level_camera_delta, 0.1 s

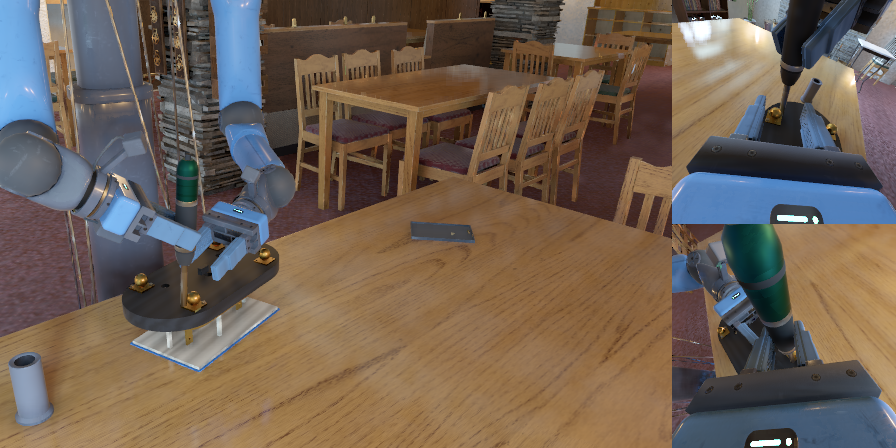R -203 349 794, 72 56 42, 46 7 -88, 29. L -190 416 834, -42 27 -87, -91 -8 41, 50. Base. Camera 573, 1 38 92, 100 -3 0

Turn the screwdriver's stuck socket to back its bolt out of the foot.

R500499498499500499516 L500500500500500500500 B500500500
